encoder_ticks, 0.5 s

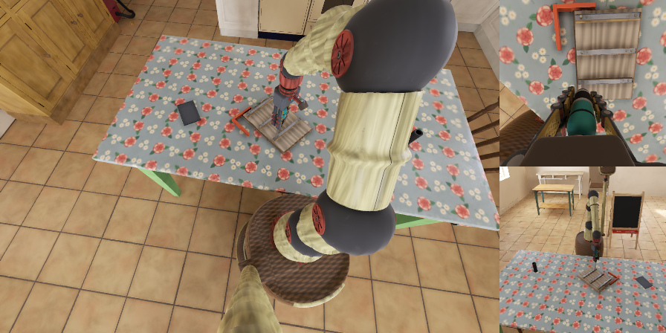R joints 15 0 32 104 1 45 -39, 487 -119 933, 0 1 -100, 41 -91 0, 34. Torso joints 155. Base. Camera 31 172 1623, 38 -13 -91, -31 -95 0
2218,2046,2410,3231,2057,2556,1599,34,155,0,0,2048

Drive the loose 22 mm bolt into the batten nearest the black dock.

2216,2049,2412,3230,2051,2554,1605,0,154,0,0,2048
